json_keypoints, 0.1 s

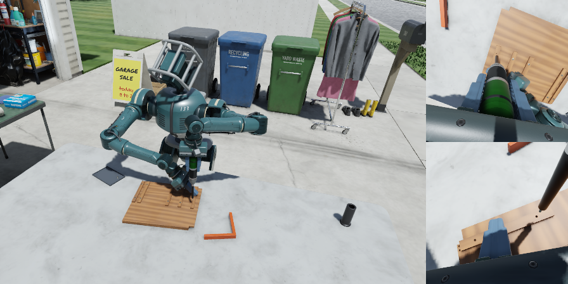R 381 209 36, 0 72 -70, 100 0 0, 0. L 443 219 226, 0 -1 -100, 26 -96 1, 35. Base. Camera 1360 533 930, -83 -21 -51, -27 96 4
{"right": {"points": [380.1, 123.2, 119.4, 370.7, 209.2, 35.7, 390.7, 209.2, 35.7]}, "left": {"points": [442.9, 220.2, 345.6, 450.1, 193.0, 225.8, 435.7, 245.9, 225.4]}, "base": [0.0, 0.0, 0.000]}

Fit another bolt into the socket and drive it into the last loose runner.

{"right": {"points": [380.2, 123.1, 114.8, 370.4, 208.0, 29.9, 390.4, 207.9, 29.9]}, "left": {"points": [443.1, 221.7, 333.6, 445.7, 211.2, 213.6, 440.5, 230.5, 213.5]}, "base": [-0.1, 0.0, 0.000]}
